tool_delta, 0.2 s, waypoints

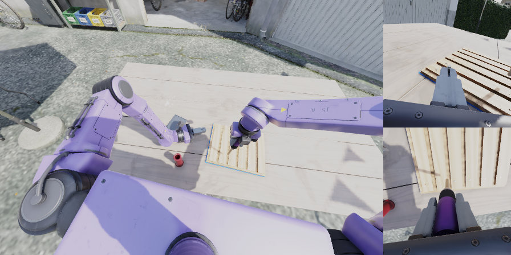R 194 508 223, 1 100 0, 99 -1 -16, 30. L 67 636 355, 95 12 29, 29 0 -96, 2. Base. Camera 1471, 0 86 51, 100 0 0

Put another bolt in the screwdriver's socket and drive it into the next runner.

R538452477500500500490 L499499500500500500498 B500500500
